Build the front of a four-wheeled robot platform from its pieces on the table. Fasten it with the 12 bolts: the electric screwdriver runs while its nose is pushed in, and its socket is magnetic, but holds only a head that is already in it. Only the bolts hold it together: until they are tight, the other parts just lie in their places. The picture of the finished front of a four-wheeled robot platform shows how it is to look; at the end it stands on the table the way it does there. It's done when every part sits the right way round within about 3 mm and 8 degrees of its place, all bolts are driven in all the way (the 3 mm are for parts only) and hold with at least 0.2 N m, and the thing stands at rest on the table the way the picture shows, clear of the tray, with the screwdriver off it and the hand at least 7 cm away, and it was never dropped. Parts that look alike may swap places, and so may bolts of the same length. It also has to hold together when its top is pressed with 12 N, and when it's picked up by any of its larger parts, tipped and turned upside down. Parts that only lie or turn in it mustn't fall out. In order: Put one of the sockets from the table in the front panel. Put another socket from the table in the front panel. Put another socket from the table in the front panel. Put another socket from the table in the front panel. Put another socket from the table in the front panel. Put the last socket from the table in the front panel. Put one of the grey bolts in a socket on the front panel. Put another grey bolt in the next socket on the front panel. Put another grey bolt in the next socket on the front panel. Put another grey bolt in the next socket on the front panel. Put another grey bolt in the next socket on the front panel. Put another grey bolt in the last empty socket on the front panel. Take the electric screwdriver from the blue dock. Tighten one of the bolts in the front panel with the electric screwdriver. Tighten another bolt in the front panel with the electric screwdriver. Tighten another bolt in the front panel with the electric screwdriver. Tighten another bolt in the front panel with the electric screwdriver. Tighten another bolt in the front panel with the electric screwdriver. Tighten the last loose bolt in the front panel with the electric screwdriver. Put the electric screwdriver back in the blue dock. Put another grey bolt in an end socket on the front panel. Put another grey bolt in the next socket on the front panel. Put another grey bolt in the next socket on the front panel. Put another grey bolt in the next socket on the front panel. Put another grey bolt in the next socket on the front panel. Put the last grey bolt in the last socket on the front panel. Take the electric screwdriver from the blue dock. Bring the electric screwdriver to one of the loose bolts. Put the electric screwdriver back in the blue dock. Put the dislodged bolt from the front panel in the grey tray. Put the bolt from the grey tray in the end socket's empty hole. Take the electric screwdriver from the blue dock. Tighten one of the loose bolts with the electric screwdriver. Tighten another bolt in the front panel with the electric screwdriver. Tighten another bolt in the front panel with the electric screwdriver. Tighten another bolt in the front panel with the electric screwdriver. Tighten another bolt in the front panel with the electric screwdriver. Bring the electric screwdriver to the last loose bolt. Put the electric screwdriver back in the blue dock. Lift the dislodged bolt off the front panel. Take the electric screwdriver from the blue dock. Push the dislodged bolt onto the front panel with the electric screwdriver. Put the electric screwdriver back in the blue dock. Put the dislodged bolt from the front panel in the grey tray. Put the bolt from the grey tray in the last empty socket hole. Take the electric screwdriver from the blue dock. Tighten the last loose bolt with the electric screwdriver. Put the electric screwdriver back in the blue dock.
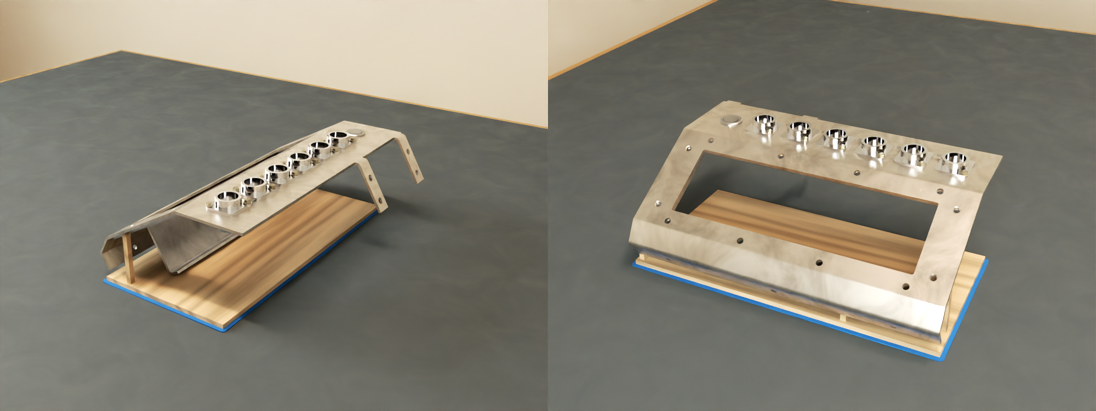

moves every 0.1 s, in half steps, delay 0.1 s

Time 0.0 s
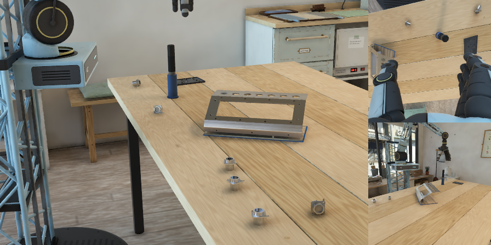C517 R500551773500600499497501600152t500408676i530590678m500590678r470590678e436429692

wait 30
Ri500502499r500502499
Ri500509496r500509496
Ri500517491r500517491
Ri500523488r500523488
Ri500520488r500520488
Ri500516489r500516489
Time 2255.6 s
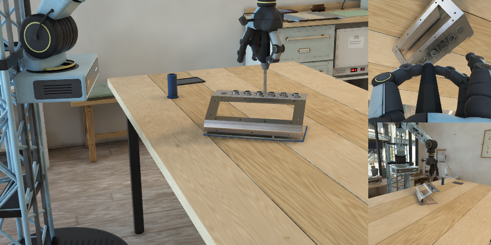C517 R563585683498600501454498589021t500474658i530595677m500519660r470595676e470457649

hold
R496500502
R496500502
R496500502
R497500500t500512495
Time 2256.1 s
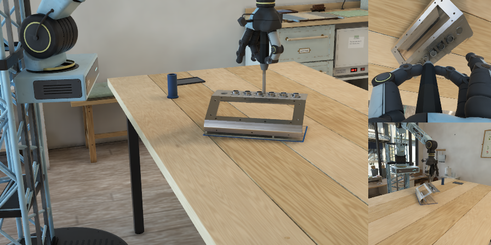C517 R562586684498600501454498589021t500474658i530595677m500519660r470595676e470457649

R497500500
R497500500
hold
R498500499
hold
hold
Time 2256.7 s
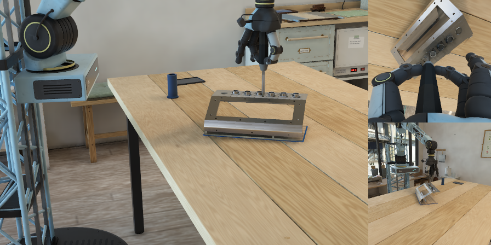C517 R561587684498600501454498589021t500474658i530595677m500518660r470595676e470457649

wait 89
R498498499
hold
R498498496
hold
R500498497
R500498497
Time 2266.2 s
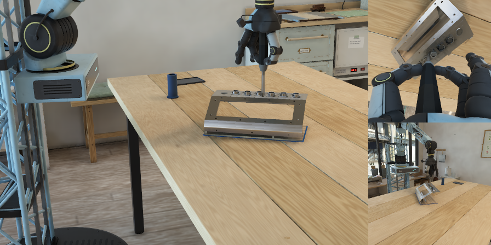C517 R561587683498600501454498589021t500474658i530595677m500518660r470595676e469457649

hold
R500498497
R500498497
R498498496
R498496496
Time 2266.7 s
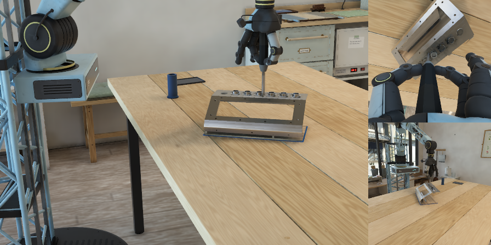C517 R561587683498600501454498589021t500474658i530595677m500518660r470595676e469457649

R498496496
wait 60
Rm500479486
hold
hold
hold
hold
hold
hold
hold
hold
hold
hold
hold
hold
hold
hold
hold
hold
hold
hold
hold
hold
Rm500479487
hold
hold
hold
hold
hold
hold
hold
hold
hold
hold
hold
hold
hold
R500498503
R500496503
R500492503
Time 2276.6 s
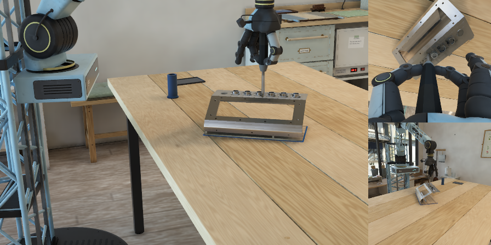C517 R561587682498600501454498589021t500474658i530595677m500518660r470595676e469456649

R500488500
R500486500
R500484500
R500484500
R500488500
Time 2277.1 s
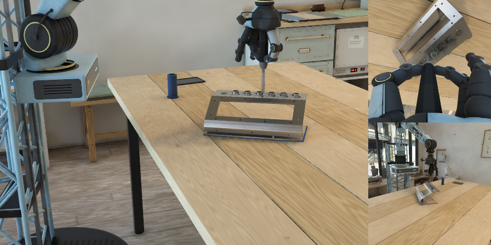C517 R561584682498600501454498589021t500474658i530595677m500518660r470595676e468456649

hold
hold
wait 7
R499490502
R496480505
R487466518
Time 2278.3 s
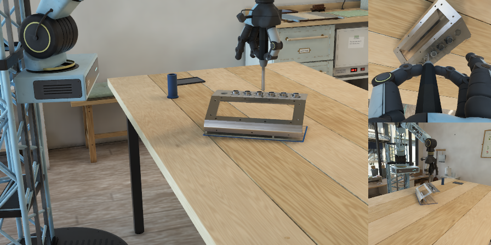C517 R561582682498600501454498589021t500474658i530595677m500518660r470595676e467455649

R478460536
R464468553500496500500e473480514
R453482565500490500500
R448492571500486500500
R447494576500484500500
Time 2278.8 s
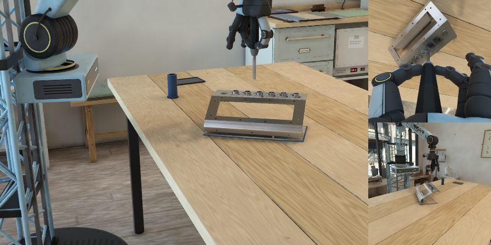C517 R554575693498600501451498587021t500474658i530595677m500518660r470595676e461450653

R447496576502482501500
R448500571502480501500
R447502573502476501500
R446502574500476500500
R447506573500476500500
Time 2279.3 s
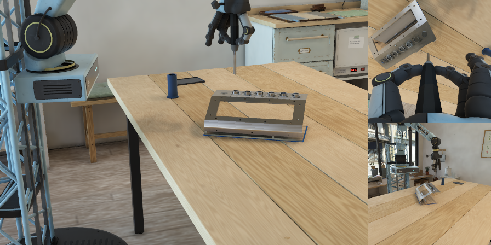C517 R539575713498600501436498577021t500474658i530595677m500518660r470595676e456446659

R448508571502474501500
R452512570502474501500
R452514570502474501500
R451512571500474500500
R451510571500474500500
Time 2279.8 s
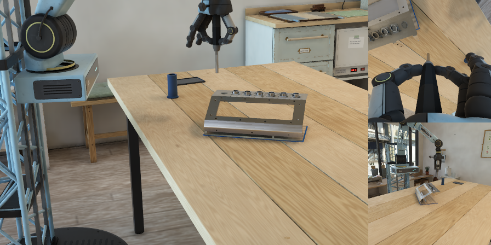C517 R525578733498600501420498559021t500474658i530595677m500518660r470595676e456446666

R447512573502474501500
R444514573502476501500
R447512573500478500500
R448506574501478498500
R448502571503480500500
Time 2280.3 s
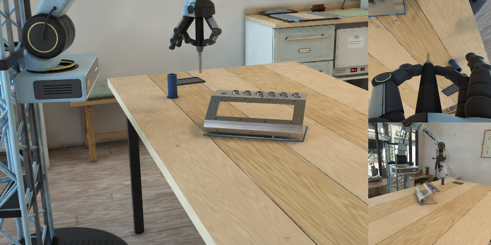C517 R511582752497600500408498539021t500474658i530595677m500518660r470595676e458447674

R447502570502482501500
R448502571502484501500
R450500573502486501500
R450496573
R451496571
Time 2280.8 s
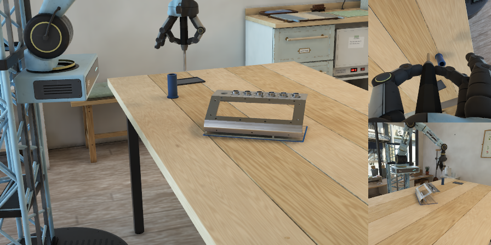C517 R497583772497600500403497524021t500474658i530595677m500518660r470595676e460450683

R456500565
R461502556
R471504538
R482504521
R492502509
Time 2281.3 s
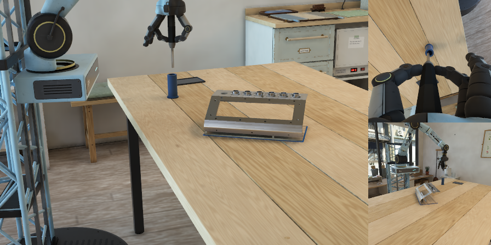C517 R486584788497600500403497523021t500474658i530595677m500518660r470595676e461452694

hold
hold
hold
hold
hold
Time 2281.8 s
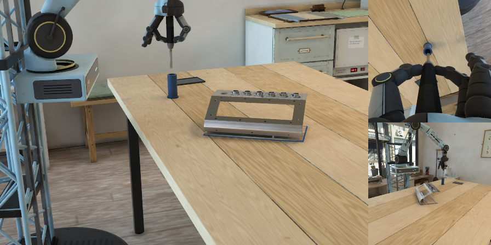C517 R485584789497600500403497523021t500474658i530595677m500518660r470595676e461452694

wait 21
R501504498498500499500
R503516497
R503524497
R503528497
R498536499
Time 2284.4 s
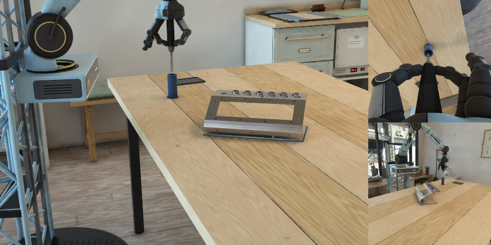C517 R486588788497600500403498523021t500474658i530595677m500518660r470595676e462453696

R496544502
R499550502
R501550498
R498546499
R498544499
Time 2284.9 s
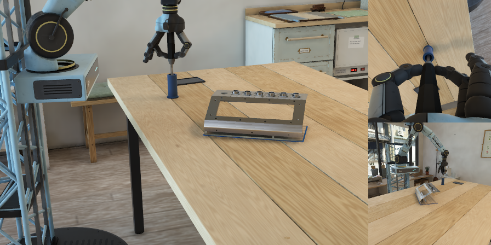C517 R485602789497600500403497523021t500474658i530595677m500518660r470595676e468458700

R500534497
R498524499
R498512499
hold
hold
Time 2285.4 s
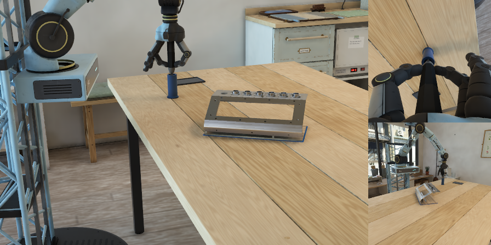C517 R485609788497600500403498523021t500474658i530595677m500518660r470595676e471462704

hold
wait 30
R500500500
R500502500
R500506500
R500508500
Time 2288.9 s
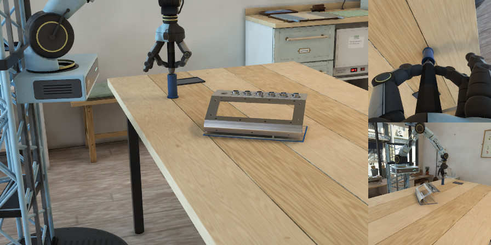C517 R485610789497600500403498523021t500474658i530595677m500518660r470595676e471462704

R500510500
R501508498
R501508498
R500508500
R500506500
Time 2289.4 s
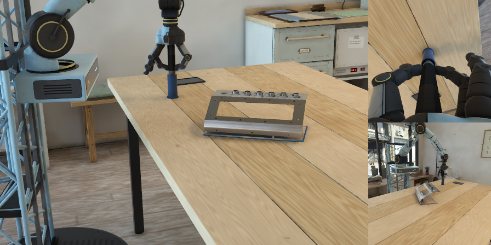C517 R485613789497600500403498523021t500474658i530595677m500518660r470595676e472464705

R500504500
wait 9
Rt500511495m500480488
R501502498t500506498m500490495
Rt500499500m500499500
Rm500500501
Rt500499500m500500499
Rt500499500m500500499
Rt500498500m500501500
Rt500494500i500504498m500505500r500504498
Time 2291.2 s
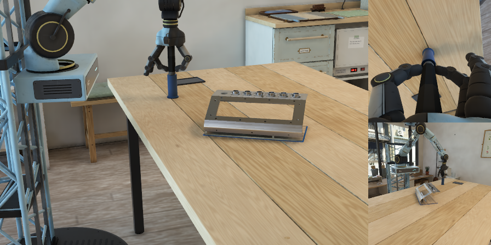C517 R485614789498600500403498523026t500472658i530595677m500521660r470595676e472464706

Rt500490501i500516491m500511500r500516491
Rt500490502i500517491m500515499r500517491
Rt500495501i500516490m500510500r500516490
Rt500499500i500515489m500504500r500514489
Rt500502499i500513490r500511492
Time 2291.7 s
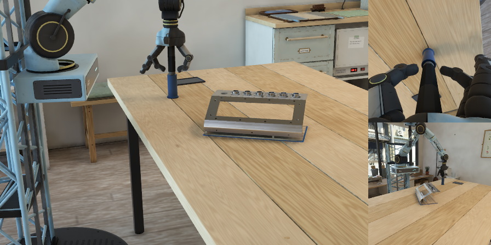C517 R485614789498600500403498523048t500463659i530612667m500534660r470613667e472464706

R498494499i500510492m500499500r500510492
R498486499
R500466500
R500446503i500501499
R502428501
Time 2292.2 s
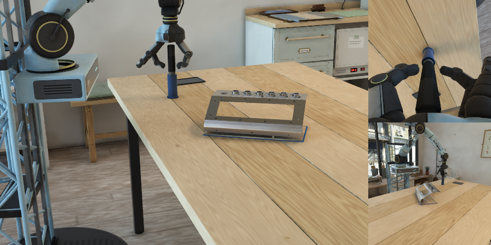C517 R485608789498600500403498523046t500464658i530624657m500534660r470625657e471463704

R501418498
R501412498
R500412500
R499424502
R499442502
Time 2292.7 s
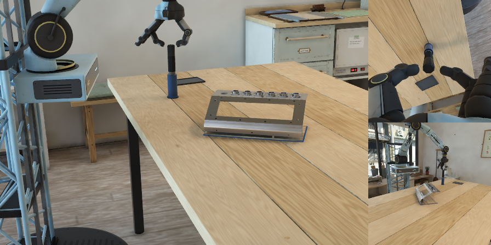C517 R485586789498600500403498523046t500465658i530624657m500534660r470625657e462453696

R502466501
R502486501
R500498500
hold
hold
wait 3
